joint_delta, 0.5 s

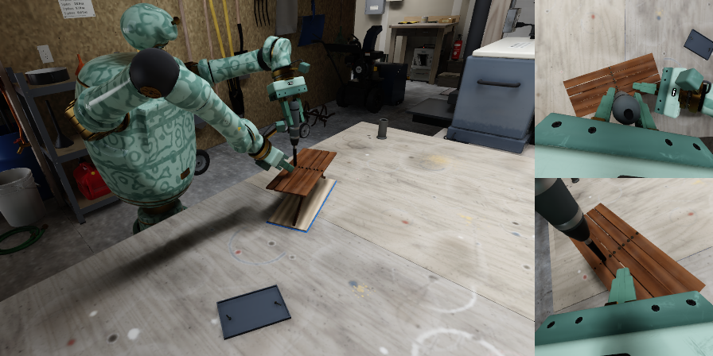R joints 130 17 -141 111 25 -19 -71, 547 -6 151, 46 55 -70, 77 -64 0, 0. L joints 110 28 -82 99 116 -96 62, 555 51 286, 31 -26 -91, -64 -77 0, 31. Torso joints 254. Base. Camera 782 -847 601, -30 82 -48, 95 31 -6

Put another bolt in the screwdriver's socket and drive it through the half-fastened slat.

R500500500499500501500501 L494501499501496504498469 B500500500
